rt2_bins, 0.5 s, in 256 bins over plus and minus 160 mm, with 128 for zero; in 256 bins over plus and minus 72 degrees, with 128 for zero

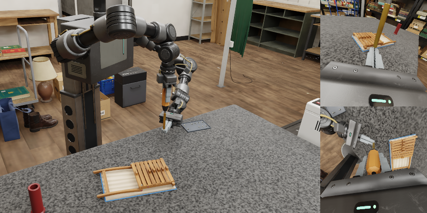R 491 -89 278, 0 0 -100, 73 -68 0, 31. L 489 -79 102, 17 -97 -17, -99 -17 0, 2. Base. Camera 1045 -1163 829, -43 79 -44, 87 50 5

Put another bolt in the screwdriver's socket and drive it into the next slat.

0 130 126 128 128 128 128 255 128 128 128 128 128 128 247 128 128 128
